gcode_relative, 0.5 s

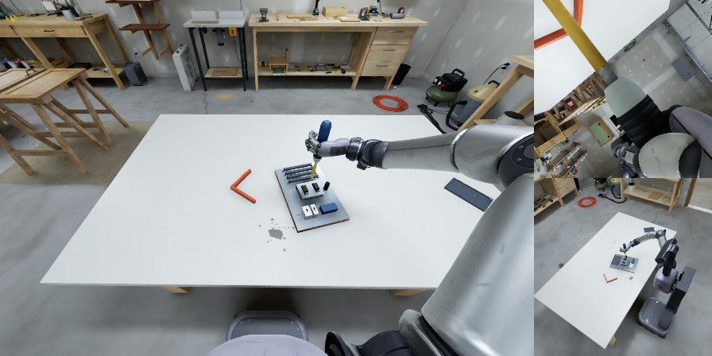R 601 -151 1045, 93 36 -8, -37 91 -16, 0, tips 14 55 98, 17 60 105, 4 32 102, -10 44 101. Base. Head 0 50. Camera 129 -2 1406, 65 0 -76, 0 -100 0

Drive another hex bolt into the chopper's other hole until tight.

G91 G1 X-0.2 Y1.5 Z0.7
M100 (base) 3.0 -25.6 0.0
